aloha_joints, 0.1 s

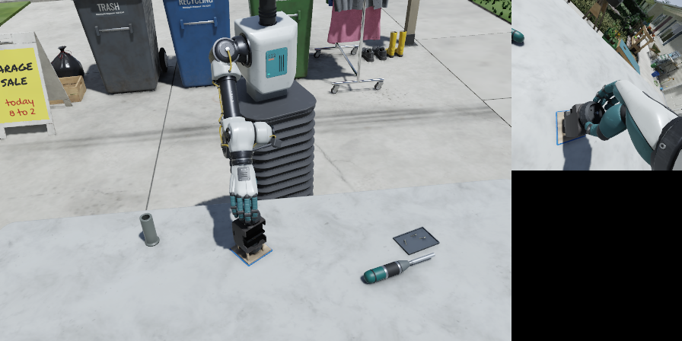R joints 41 9 95 -2 -94 14, 598 -319 922, 2 -2 -100, 95 -30 3, 46, tips 17 17 124, 21 76 125, 3 80 125, -12 74 122, -28 75 109. Torso joints 288. Base. Camera 1513 -626 1750, -77 28 -58, 38 92 -6
[0.709, 0.164, 1.655, -0.038, -1.636, 0.237, 0.48, 0.017, 0.017, 0.124, 0.021, 0.076, 0.125, 0.003, 0.080, 0.125, -0.012, 0.074, 0.122, -0.028, 0.075, 0.109, 0.288, 0.000, 0.000, 0.000]

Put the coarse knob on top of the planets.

[0.707, 0.160, 1.639, -0.053, -1.634, 0.258, 0.32, 0.015, 0.023, 0.124, 0.020, 0.074, 0.124, 0.004, 0.077, 0.125, -0.012, 0.073, 0.122, -0.027, 0.075, 0.109, 0.288, 0.000, 0.000, -0.001]
